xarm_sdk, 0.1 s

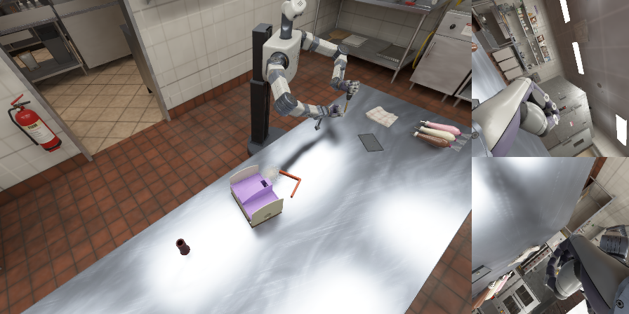R 536 -138 102, 94 32 -10, -33 85 -41, 0, tips 17 39 106, 19 51 108, 7 44 70, -10 41 63, -21 40 56. L 521 -124 303, -1 -91 42, -99 -4 -11, 0, tips 17 -32 122, 21 -40 122, 5 -34 118, -10 -39 75, -22 -37 73. Base. Camera 531 -1477 1075, -36 56 -75, 88 47 -7
right.set_servo_cartesian([536.0, -138.3, 101.9, -103.4, 65.2, -83.4])
right.set_gripper_position(0)
right.move_thumb(17.2, 39.3, 106.2)
right.move_index(19.3, 50.8, 107.5)
right.move_middle(6.5, 43.6, 70.4)
right.move_ring(-9.7, 40.6, 62.6)
right.move_little(-21.3, 39.6, 56.4)
left.set_servo_cartesian([520.7, -123.8, 303.1, -15.2, -64.2, 105.9])
left.set_gripper_position(0)
left.move_thumb(17.1, -31.7, 122.3)
left.move_index(21.2, -40.0, 121.6)
left.move_middle(4.6, -33.9, 117.9)
left.move_ring(-9.9, -38.7, 74.7)
left.move_little(-21.7, -37.0, 73.0)
base.move(0.0, 0.0, 0.0)

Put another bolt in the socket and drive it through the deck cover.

right.set_servo_cartesian([535.7, -138.2, 102.2, -103.3, 65.2, -83.3])
right.move_thumb(18.0, 40.4, 105.7)
right.move_index(19.1, 49.6, 106.9)
right.move_middle(6.4, 43.6, 70.8)
right.move_ring(-9.8, 40.7, 62.6)
right.move_little(-21.1, 39.6, 56.2)
left.set_servo_cartesian([520.5, -123.7, 305.8, -15.5, -64.4, 106.1])
left.move_thumb(22.2, -49.9, 116.3)
left.move_index(15.2, -25.0, 112.6)
left.move_middle(4.6, -33.2, 117.5)
left.move_ring(-10.0, -39.8, 66.2)
left.move_little(-21.5, -39.5, 59.7)
base.move(-0.1, -0.1, 0.0)
